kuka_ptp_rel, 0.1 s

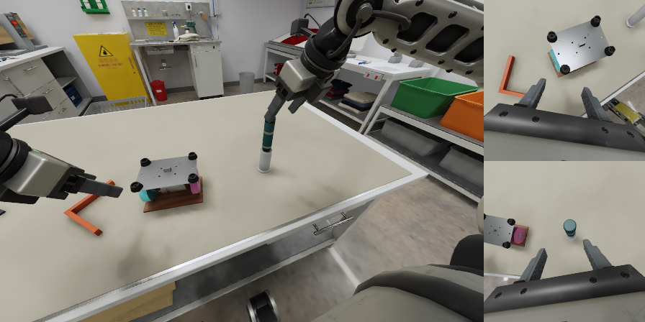R joints 119 68 -92 121 -86 84 39, 428 -249 246, 45 12 -88, 26 -97 0, 70. L joints 131 59 -123 127 -82 55 21, 409 159 168, 34 -32 -88, -69 -72 0, 69. Torso joints 294. Base. Head -21 42. Camera 118 -30 415, 70 -26 -67, -35 -94 0

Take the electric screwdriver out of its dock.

; hold
